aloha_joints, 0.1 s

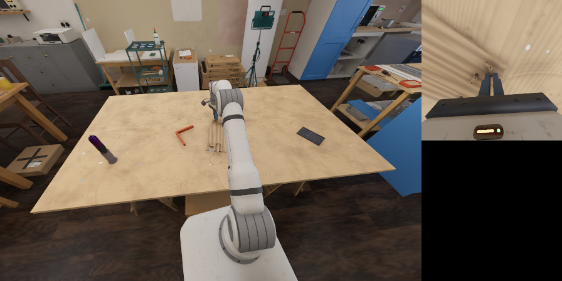R joints 8 60 54 -3 68 65, 759 -104 39, -5 -3 -100, 95 32 -6, 6. Torso joints 405. Base. Head -14 48. Camera 0 130 675, 65 -17 -74, -25 -97 0
[0.133, 1.050, 0.949, -0.047, 1.195, 1.131, 0.05, 0.405, 0.000, 0.000, 0.000, -0.252, 0.836]

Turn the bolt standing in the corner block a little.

[0.135, 1.059, 0.938, -0.039, 1.208, 1.297, 0.00, 0.405, 0.000, 0.000, 0.000, -0.251, 0.836]
